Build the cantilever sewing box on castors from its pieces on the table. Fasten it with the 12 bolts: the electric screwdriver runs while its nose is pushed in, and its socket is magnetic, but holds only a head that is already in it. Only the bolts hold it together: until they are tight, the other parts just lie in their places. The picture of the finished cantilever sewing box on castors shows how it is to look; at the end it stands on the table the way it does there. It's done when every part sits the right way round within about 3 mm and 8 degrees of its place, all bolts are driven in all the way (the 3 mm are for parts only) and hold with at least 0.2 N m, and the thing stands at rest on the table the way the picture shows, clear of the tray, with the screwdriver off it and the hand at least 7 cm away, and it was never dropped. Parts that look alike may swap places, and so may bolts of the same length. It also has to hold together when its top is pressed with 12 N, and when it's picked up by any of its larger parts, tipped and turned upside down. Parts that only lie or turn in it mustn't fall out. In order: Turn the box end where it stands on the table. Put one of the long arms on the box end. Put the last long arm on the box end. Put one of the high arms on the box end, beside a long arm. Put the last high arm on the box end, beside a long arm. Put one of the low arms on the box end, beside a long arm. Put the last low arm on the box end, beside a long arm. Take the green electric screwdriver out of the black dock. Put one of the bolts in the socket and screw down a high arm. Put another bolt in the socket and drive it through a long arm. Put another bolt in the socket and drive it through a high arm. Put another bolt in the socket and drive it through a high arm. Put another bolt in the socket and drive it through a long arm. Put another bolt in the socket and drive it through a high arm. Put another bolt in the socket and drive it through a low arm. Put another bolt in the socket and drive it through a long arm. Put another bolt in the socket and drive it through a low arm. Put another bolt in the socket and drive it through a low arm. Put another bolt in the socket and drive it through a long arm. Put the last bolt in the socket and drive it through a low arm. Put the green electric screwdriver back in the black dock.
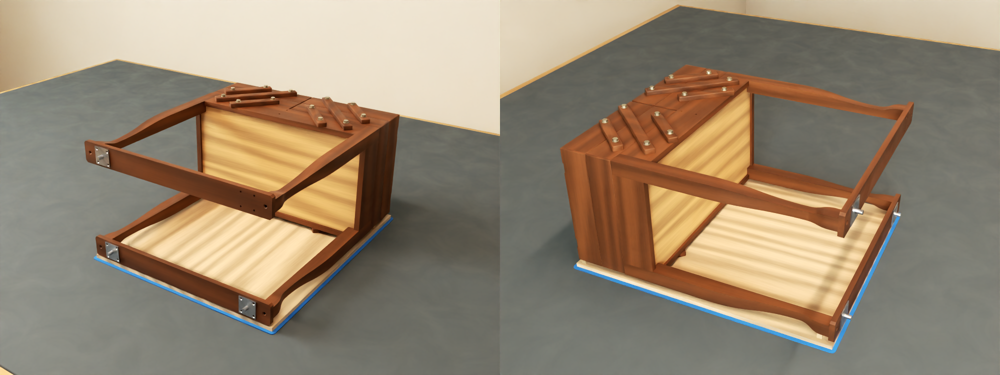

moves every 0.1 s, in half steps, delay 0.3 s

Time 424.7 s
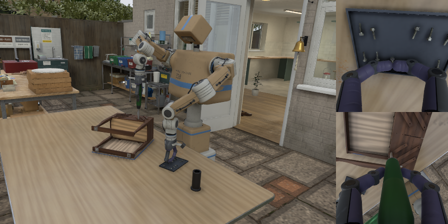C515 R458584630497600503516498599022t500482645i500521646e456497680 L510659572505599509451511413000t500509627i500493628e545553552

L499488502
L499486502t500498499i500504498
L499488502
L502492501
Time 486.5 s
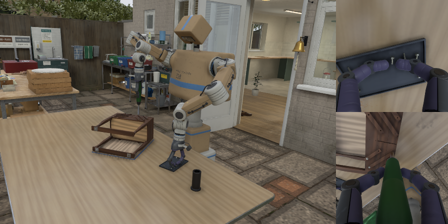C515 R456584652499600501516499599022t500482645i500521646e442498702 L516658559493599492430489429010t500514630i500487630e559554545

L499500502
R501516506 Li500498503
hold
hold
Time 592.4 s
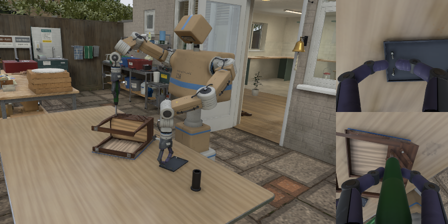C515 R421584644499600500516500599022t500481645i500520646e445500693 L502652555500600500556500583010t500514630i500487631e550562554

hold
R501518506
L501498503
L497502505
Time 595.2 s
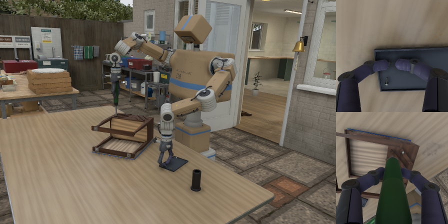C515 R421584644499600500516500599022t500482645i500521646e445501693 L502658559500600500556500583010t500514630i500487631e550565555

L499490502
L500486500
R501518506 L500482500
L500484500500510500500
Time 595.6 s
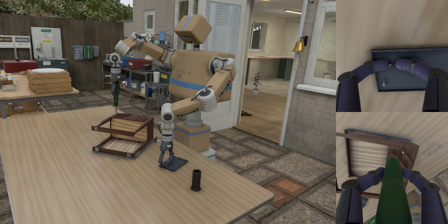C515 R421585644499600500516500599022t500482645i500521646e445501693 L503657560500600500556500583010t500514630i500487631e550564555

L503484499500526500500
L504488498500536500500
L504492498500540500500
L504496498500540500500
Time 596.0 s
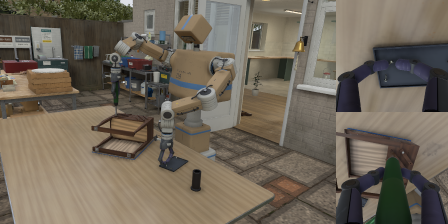C515 R421585644499600500516500599022t500482645i500521646e445501693 L503654559500600500563500578010t500514630i500487631e551563554

L504496498500538500500
L504494498500538500500
L502494497500538500500
L501494498500538500500
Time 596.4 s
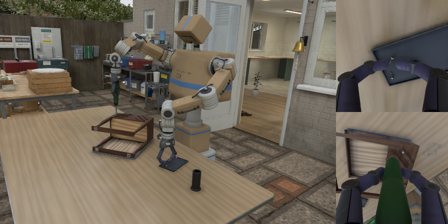C515 R421585644499600500516500599022t500482645i500521646e445501693 L504654558500600500582500557010t500514630i500487631e551561553

L503496499498538499500
L504496498498538499500
L504494498500536500500
L503494499500526500500e498488496
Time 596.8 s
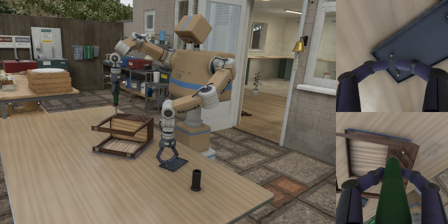C515 R421585644499600500516500599022t500482645i500521646e445501693 L504653558500600500595500532010t500514630i500487631e551560552

L502496501500512500500
hold
hold
hold
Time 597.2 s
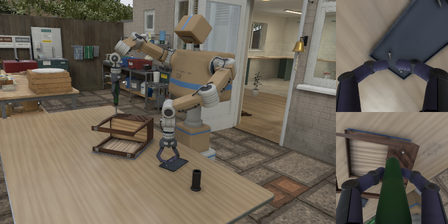C515 R421585644499600500516500599022t500482645i500521646e445501693 L505653557500600500599500514010t500514630i500487631e551558551

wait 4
L499504502500496500500
L497510501500492500500
L496514502500490500500
L498514503500490500500
L499512502
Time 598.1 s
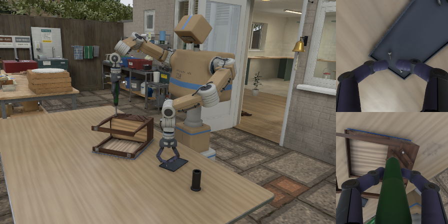C515 R421585644499600500516500599022t500482645i500521646e445501693 L505654557500600500599500516010t500514630i500487631e551559552

L499510502
L499508504
L501504503
L499502502
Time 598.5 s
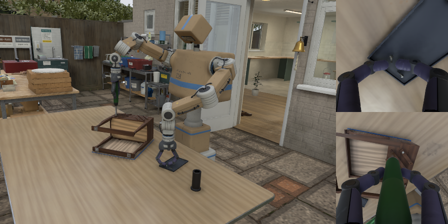C515 R421585644499600500516500599022t500482645i500521646e445501693 L504657557500600500598500521010t500514630i500487631e550560553

hold
hold
R502518504
hold
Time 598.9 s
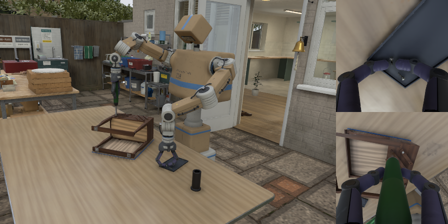C515 R421585644499600500516500599022t500481645i500521646e445501693 L504658557500600500598500521010t500514630i500487630e549561553

Li500499501
hold
Lt500498500i500501501
Li500502499
L501502503t500497499i500505498
Lt500497498i500505497
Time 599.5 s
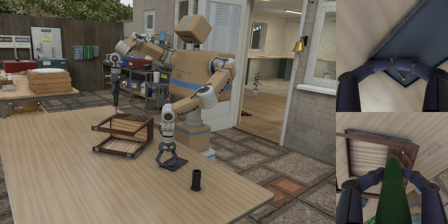C515 R421585644499600500516500599022t500482645i500521646e445501693 L504658557500600500598500521009t500513630i500488630e549561553

Lt500497499
L503502502i500503499
Li500503500
L501496503500500500500t500499500
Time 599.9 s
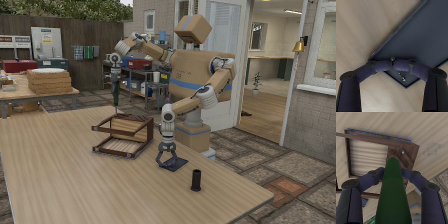C515 R421585644499600500516500599022t500482645i500521646e445501693 L503658557500600500598500521001t500510628i500492628e549561554

Lt500499500i500503500
Lt500498500i500503500
hold
Lt500497499i500503499
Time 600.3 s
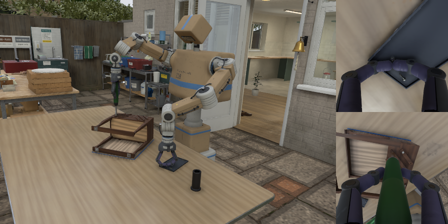C515 R421585644499600500516500599022t500482645i500521646e445501693 L503658557499600500598501521000t500509628i500494628e549561553

hold
hold
Lt500499500i500501500
Lt500501500i500499500
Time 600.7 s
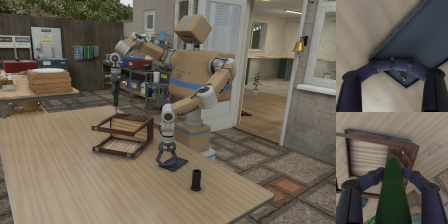C515 R421585644499600500516500599022t500482645i500521646e445501693 L503658557499600500598500521000t500508629i500494629e549561553

Lt500503500i500497500
hold
Li500498500
L501498503
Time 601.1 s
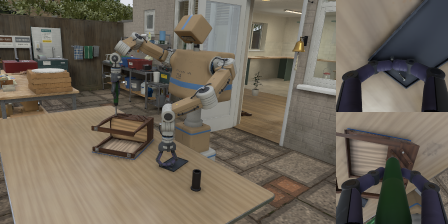C515 R421585644499600500516500599022t500482645i500521646e445501693 L503658557499600500598500521000t500509629i500493629e549561553

L501500503
Lt500499500i500501500
L501502503
Lt500497501i500501502
L501504503t500496501i500502502
Li500502502
Lt500497501i500503501
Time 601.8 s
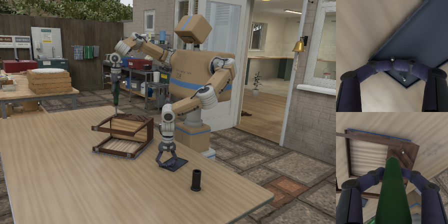C515 R421585644499600500516500599022t500482645i500521646e445501693 L503658557499600500598501521001t500509629i500492629e549561554

Lt500501500i500501500
Lt500499499i500503498
hold
L505502503t500498499i500504498
L505498503t500497499
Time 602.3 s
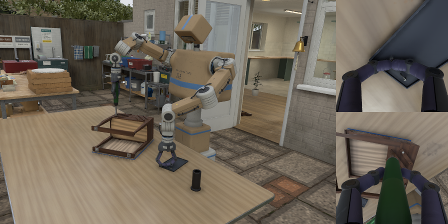C515 R421585644499600500516500599022t500482645i500521646e445501693 L503658557499600500598501521000t500507629i500493630e549561554

L503496502
L502492501i500505498
L502490501
L502488501
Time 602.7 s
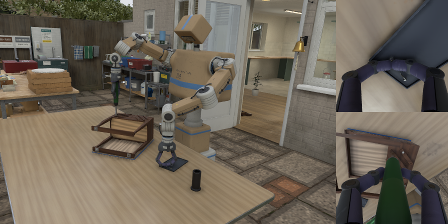C515 R421585644499600500516500599022t500482645i500521646e445501693 L503658557499600500598501521000t500507629i500493629e550561553

hold
hold
hold
hold
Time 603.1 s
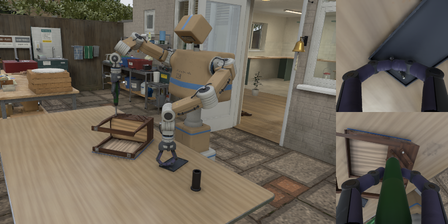C515 R421585644499600500516500599022t500482645i500521646e445501693 L504657556499600500598501521000t500507629i500493630e550560553

hold
L501496503t500497498i500505497
L501492503t500494496i500510494
L501488503t500491495i500514491
L499486502t500491494i500514490
L499484502t500490494i500516490
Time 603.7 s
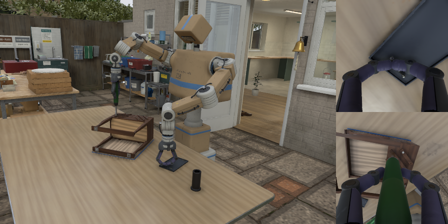C515 R421585644499600500516500599022t500482645i500521646e445501693 L504656557500600500598500521000t500507629i500493630e550560553

L501484503t500490493i500516488
L501486503
hold
hold
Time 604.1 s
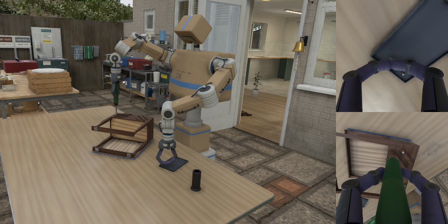C515 R421585644499600500516500599022t500482645i500521646e445501693 L503654557499600500598501521000t500506629i500493630e550559552

L501496503
Lt500492495i500514491
Lt500495496i500510493
Lt500497498i500507496
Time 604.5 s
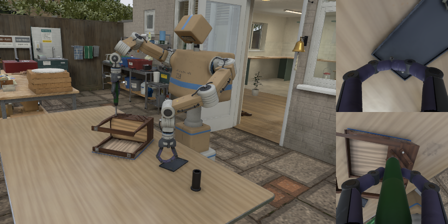C515 R421585644499600500516500599022t500482645i500521646e445501693 L503653557499600500598500521000t500506629i500493630e550558552

Lt500498499i500504497
hold
Li500505497
Lt500497498i500506496
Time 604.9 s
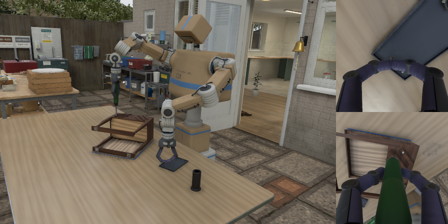C515 R421585644499600500516500599022t500482645i500521646e445501693 L503653557500600500598500521000t500506629i500494630e550558552

Li500507496
Lt500496497i500508495
L502496501t500495497i500509495
R501514506 L502490501i500509494
R501510506 L499484502t500494496i500510493
R501508506 L499480502502500501500i500511493
R503504507 L499478504505498503500t500493496
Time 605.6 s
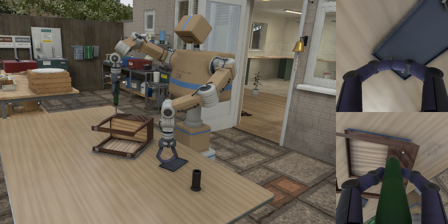C515 R421585644499600500516500599022t500482645i500521646e445501693 L504653556500600500598500521000t500506629i500494630e551558551

R504500508 L500478507508498505500t500494496
R504496508 L501480513512498508500t500496498i500507496
R503494507500498500500 L502482518513498509500t500498499i500505497
R503486507 L502484523513496509500
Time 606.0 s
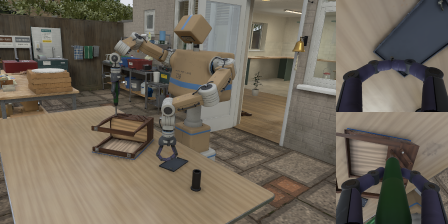C515 R421584644499600500516500599023t500481645i500520646e445500693 L503649557498600503598501522000t500506629i500494630e553557549

R504474508499498502500 L499484523513496509500
R513462506496494502500t500528486 L498484525515498510500t500497498i500506496
R525462502491488503500 L501484524515498510500i500507496
R540476497488480504500 L502486523513496509500t500496497i500507495
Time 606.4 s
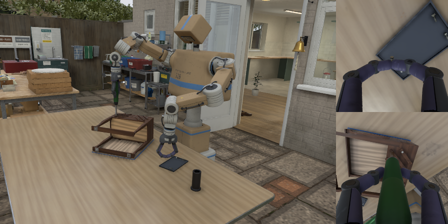C515 R421583644499600500515500599023t500481645i500520646e445498695 L503646560492599511597505524000t500506630i500494630e558556547

R552488493486476507500 L503486521513496509500i500508495
R562498493483472508500 L500486522515498510500t500495497i500509494
R569502493480468508500 L500486522515498510500i500510494
R571502494481468507500 L498486521513496509500t500494496i500510493
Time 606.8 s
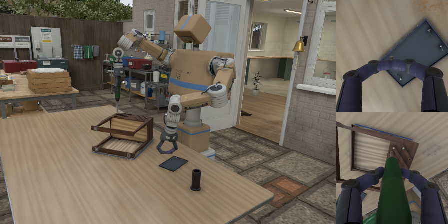C515 R425577644497600494507506600023t500481645i500520646e445495700 L502643564486597520596509527000t500506630i500494630e562557546

R568502492481468507500 L500486522513496509500i500511493
R566504491480468508500 L500486522515498510500t500493496i500512492
R563506491480468508500 L502486523516498508500t500493495i500513491
R564506490480466508500t500527486 L502486523516498508500t500492495
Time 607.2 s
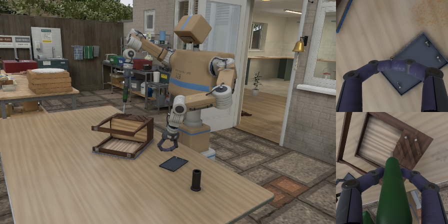C515 R440578641493597478482520596023t500481645i500520646e442494710 L502641569478593530595512530000t500506630i500494630e568558544

R564506490480466508500 L500486522513496509500t500495497i500510494
R559506491481468507500 L500486522513496509500t500497498i500506496
R556510491481468507500e491516503 L500484522515498510500t500498499i500505497
R554512490480468508500 L500486522516498508500
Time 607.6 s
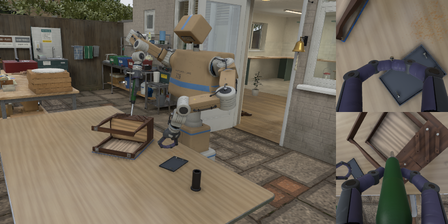C515 R453579638493593463458531585023t500481645i500520646e440496713 L502638574472588539593515533000t500506629i500494630e573559544

R556514487480466508500 L499486523516498508500
R557516482480468508500 L499486523513498509500
R561524476480468508500 L498484521513498509500
R565532471480468508500 L500486519513498506500
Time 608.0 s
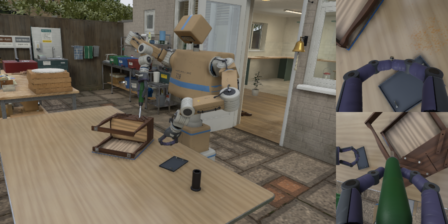C515 R465582635498586449438539568023t500481645i500520646e438500712 L501635578466581547591516537000t500506630i500494630e577561544

R568538466478466507500e489566459 L500488519513498506500e507500500
R565540466478468507500 L500488519510498507500
R566540469479468510500 L500484519507498504500
R564542468482470510500 L500486519505500503500
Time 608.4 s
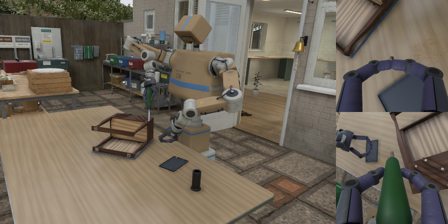C515 R478588629506578438422542546023t500481645i500520646e436510704 L500633582461575554590518540000t500506629i500494630e579561544

R552542467486476507500 L499488516
R534536470491486503500 L498488511
R517526478 L499490509
R506514487498498499500 L499492509
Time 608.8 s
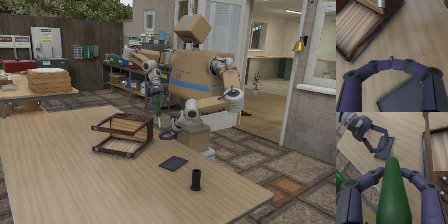C515 R491597621516570431412541522023t500481645i500520646e436527696 L500630586459571557589518541000t500506629i500494630e581562544

R503504495
hold
hold
hold
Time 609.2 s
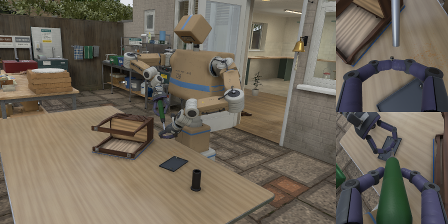C515 R495602616518568429411541517023t500481645i500520646e437533694 L500629587459571558589518541000t500506629i500494630e581561544

hold
hold
L501496503
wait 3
L504498508
L507496512
L507496514
L505496515
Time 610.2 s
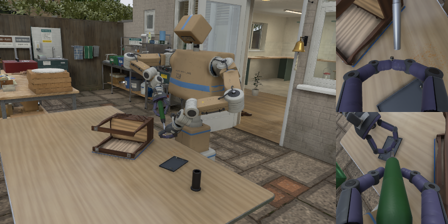C515 R495602616518568429411542517023t500481645i500521646e437533694 L500629587459571558589518541000t500506629i500494630e581561544

L504494512i500505496
L503494509
L502494508
L500494507
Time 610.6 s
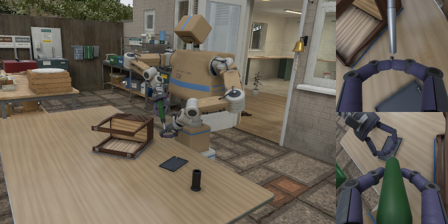C515 R495602616518568429411541517023t500481645i500521646e437533694 L501629589459571558589518541000t500506629i500494630e582562544

hold
L499494504
hold
hold
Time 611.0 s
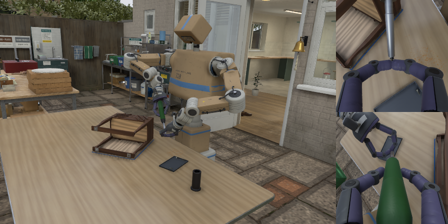C515 R495602616518568429411541517023t500481645i500521646e437533694 L501628590459571558589518541000t500506629i500494630e582562544

hold
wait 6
R501496503501506496500
R501496503502512489500
R501496503505518482500
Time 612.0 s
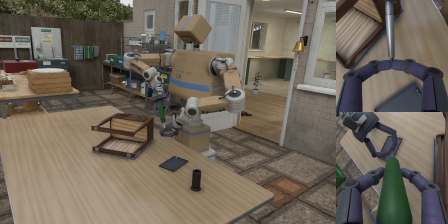C515 R495602616518568429411541517023t500481645i500521646e437533694 L501628591459571558589518541000t500506629i500494630e582562544

R501496503506522476500 L501496506
R501496503506526473500
R501496503506528473500i500459477
R502496501506528473500e500502500 Lt500499500
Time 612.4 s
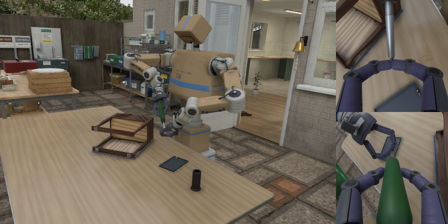C515 R495602616518568429417549526023t500481645i500521646e437534694 L501628591459571558589518541000t500506629i500494630e582562544

R500496500506526473500 L501498503
R502496501508526474500t500527487
R501498503508526474500
R502496501506526473500
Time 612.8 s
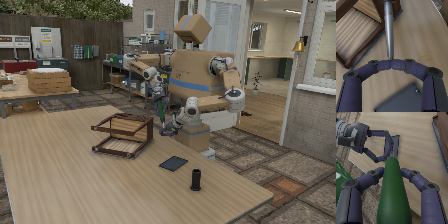C515 R495602616518568429435562544023t500481645i500521646e437534695 L501628591459571558589518541000t500506629i500494630e582561544

R502498501506526473500
R501496503506526473500
R501496503508526474500 L499496504
R502496501508526474500
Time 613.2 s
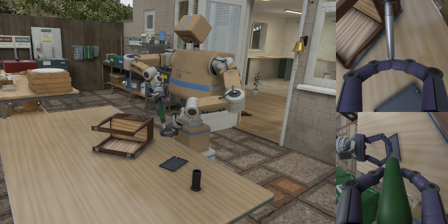C515 R495602616518569430458570557023t500481645i500521646e437536695 L501628591459571558589518541000t500506630i500494630e582561544

R502496501506526473500 L501494503
R501496503506526473500
R501496503508526474500 L501496503
R501494503508526474500e500498500
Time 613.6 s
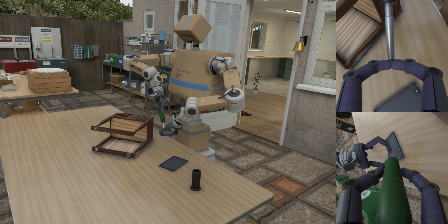C515 R495602616518569430484572567023t500481645i500521646e437538695 L501628591459571558589518541000t500506630i500494630e582561544

R501496503508526474500 Lt500498499i500506495
R498496503506526476500 Li500507495
R498496503505524477500 L501498503i500506495
R499496504504516483500 Li500506496
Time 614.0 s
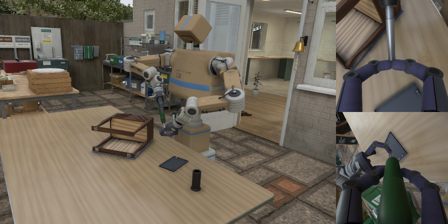C515 R495602615518569430511569571023t500481645i500521646e437538696 L501627591459571558589518541000t500506630i500494630e582561544

R499496504501508491500
R501496503499498502500
R501494503498490511500
R501494503496486514500 L501496503
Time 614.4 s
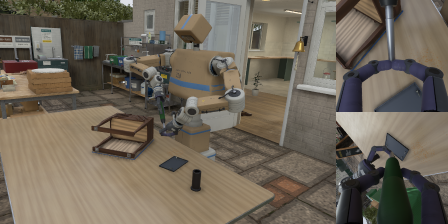C515 R494602615518569430531563571023t500481645i500521646e436540696 L501627591459571558589518541000t500506629i500494630e582561544

R502496504495488511500 L499494504
R501496506
hold
R501496503499500502500
